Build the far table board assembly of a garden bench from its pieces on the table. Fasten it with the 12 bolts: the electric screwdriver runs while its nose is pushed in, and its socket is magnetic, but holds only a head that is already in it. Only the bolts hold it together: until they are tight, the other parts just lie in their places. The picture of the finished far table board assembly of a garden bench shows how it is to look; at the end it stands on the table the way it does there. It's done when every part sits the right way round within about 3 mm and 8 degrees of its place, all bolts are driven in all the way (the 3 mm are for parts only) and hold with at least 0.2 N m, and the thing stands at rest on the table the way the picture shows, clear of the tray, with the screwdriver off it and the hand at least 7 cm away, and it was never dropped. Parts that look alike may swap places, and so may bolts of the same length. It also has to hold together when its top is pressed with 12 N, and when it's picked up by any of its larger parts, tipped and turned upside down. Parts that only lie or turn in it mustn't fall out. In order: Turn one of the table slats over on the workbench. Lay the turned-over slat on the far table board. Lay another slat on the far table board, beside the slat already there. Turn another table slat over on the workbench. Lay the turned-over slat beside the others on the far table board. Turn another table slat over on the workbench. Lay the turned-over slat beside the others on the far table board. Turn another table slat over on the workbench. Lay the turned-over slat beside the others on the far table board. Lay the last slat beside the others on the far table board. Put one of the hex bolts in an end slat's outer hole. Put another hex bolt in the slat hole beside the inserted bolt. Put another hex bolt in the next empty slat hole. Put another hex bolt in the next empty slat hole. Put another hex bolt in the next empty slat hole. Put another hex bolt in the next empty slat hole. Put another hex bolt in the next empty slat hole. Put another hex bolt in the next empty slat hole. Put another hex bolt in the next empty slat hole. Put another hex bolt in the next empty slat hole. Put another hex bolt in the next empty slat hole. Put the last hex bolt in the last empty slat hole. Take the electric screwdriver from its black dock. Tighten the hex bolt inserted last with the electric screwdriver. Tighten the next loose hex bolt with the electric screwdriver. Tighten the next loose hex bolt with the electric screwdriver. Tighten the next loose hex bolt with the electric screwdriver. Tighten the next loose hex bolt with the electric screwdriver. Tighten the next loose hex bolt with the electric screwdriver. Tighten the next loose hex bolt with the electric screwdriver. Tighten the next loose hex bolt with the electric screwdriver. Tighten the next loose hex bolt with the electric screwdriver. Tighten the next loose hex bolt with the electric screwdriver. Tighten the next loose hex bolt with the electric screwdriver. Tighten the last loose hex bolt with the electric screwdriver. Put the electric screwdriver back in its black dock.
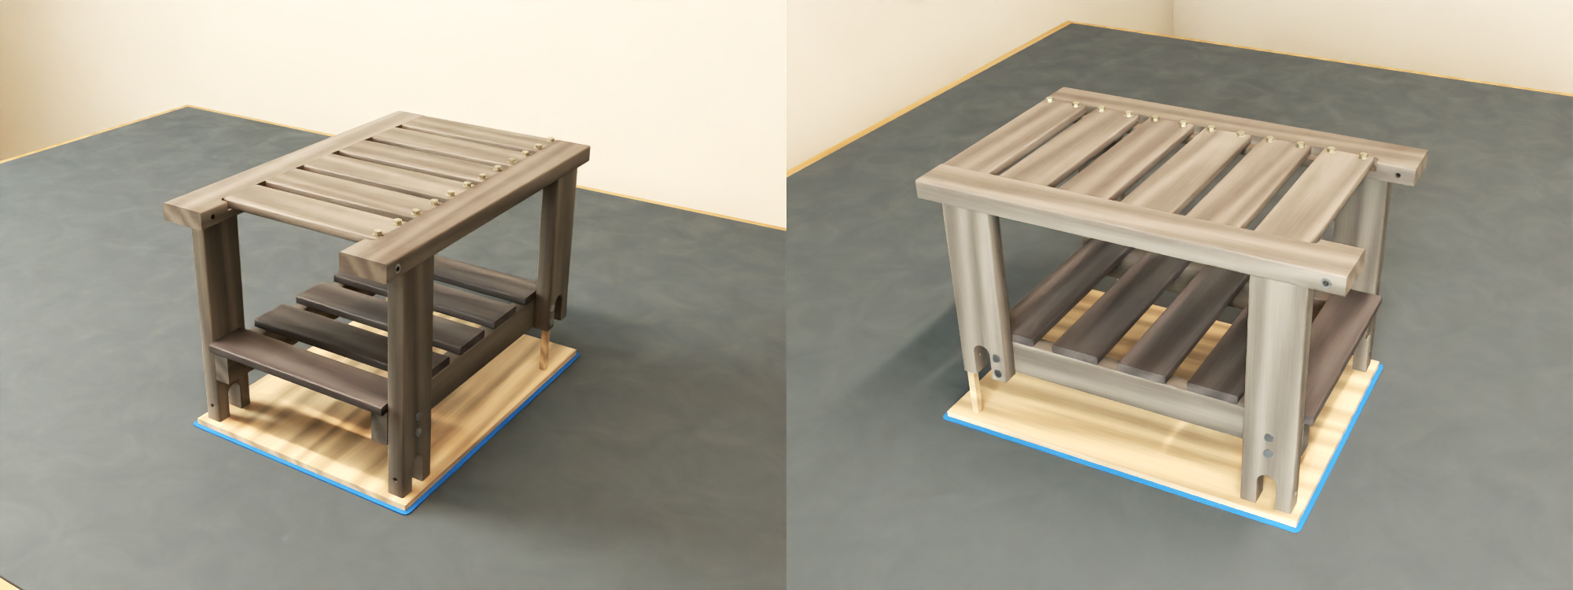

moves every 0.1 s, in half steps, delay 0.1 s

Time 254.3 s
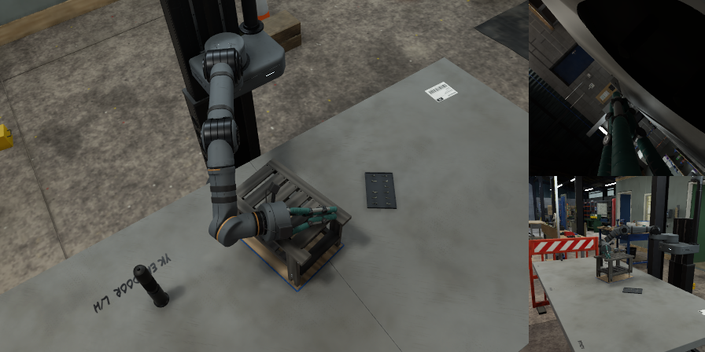C553 R527756406593526527475597492009e457705435

hold
hold
hold
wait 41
R498496499
R498492499
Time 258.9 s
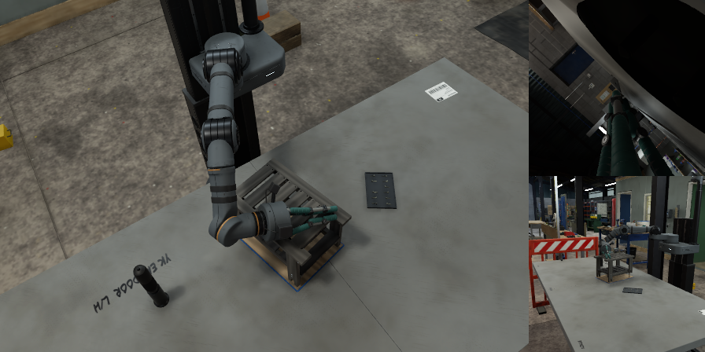C553 R527756406593526527475597492014e457704435

R497480500
R499464502498498499503
R510470513480494503500
R530494530455486509497
R544510544440478512500
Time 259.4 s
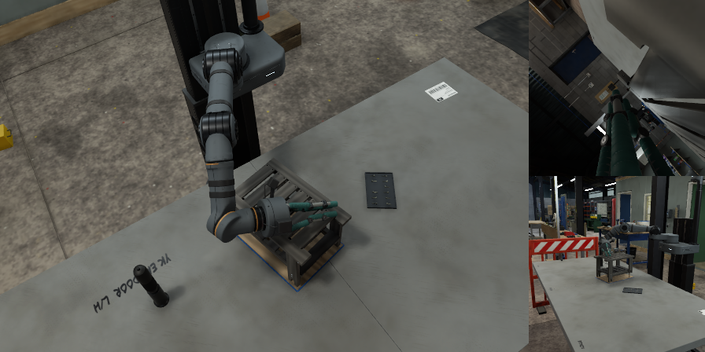C553 R528750407592530527475595482017e459692437

R546514548435474513500
R542514547435470513500
R539514548436466514500
R539516548439464516500
R542516547441460518500
